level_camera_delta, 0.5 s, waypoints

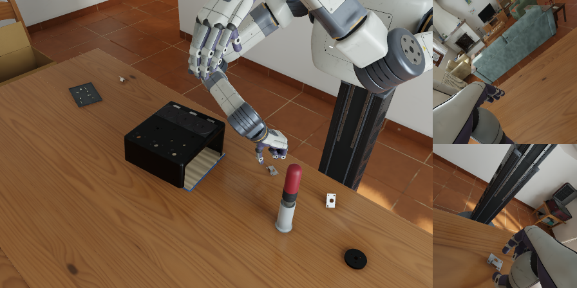R 164 795 831, 0 100 0, 91 0 41, 23, tips 15 20 124, 15 72 125, 6 44 74, -10 40 66, -21 39 60. L 1 333 619, 0 100 0, 68 0 74, 96, tips 15 12 123, 21 -106 124, 4 -106 125, -13 -107 122, -28 -104 102. Base. Camera 1611, 0 66 75, 100 0 0

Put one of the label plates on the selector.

R509538499500503500491t500505500i499495500m500500500r500500500l500500500 L500500500
